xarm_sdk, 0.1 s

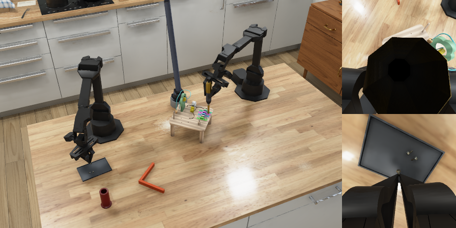R 299 -599 40, 2 4 -100, 56 -83 -2, 2. L 271 48 233, 14 -43 -89, -94 -34 2, 28. Camera 1589 -671 1310, -73 28 -63, 37 93 -1
right.set_servo_cartesian([299.0, -599.0, 39.9, -178.7, -2.1, 34.3])
right.set_gripper_position(22)
left.set_servo_cartesian([271.2, 48.1, 232.6, 179.0, -26.6, -69.9])
left.set_gripper_position(356)

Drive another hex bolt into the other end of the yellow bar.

right.set_servo_cartesian([298.2, -566.0, 45.9, -176.4, -4.5, 39.6])
right.set_gripper_position(3)
left.set_servo_cartesian([271.3, 47.8, 232.1, 179.0, -26.7, -69.8])
left.set_gripper_position(291)
